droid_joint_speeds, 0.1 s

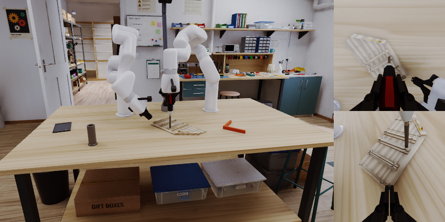R joints 145 17 -137 165 76 55 -119, 316 -180 830, 0 66 -75, 90 -32 -29, 2. L joints -70 -29 109 108 30 65 28, 407 -59 947, 1 0 -100, 0 -100 0, 28. Camera 1562 -283 1245, -94 17 -30, 17 98 0

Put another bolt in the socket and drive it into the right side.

[0.05, -0.35, 0.25, -0.16, 0.27, -0.22, -1.11, 1.00, 0.00, 0.00, 0.00, 0.00, 0.00, 0.00, 0.00, 1.00]
